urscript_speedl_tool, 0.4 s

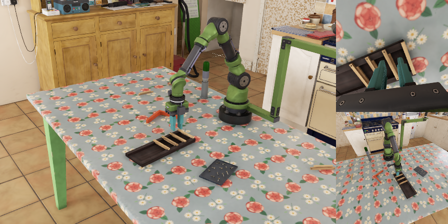R 52 753 1415, 0 100 -1, 87 0 50, 27. Camera 814, 1 43 90, 100 -2 0

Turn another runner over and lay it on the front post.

speedl(in_tool([0.122, 0.010, -0.063, 0.01, 0.01, 1.08]), a=5)
rq_move(181)
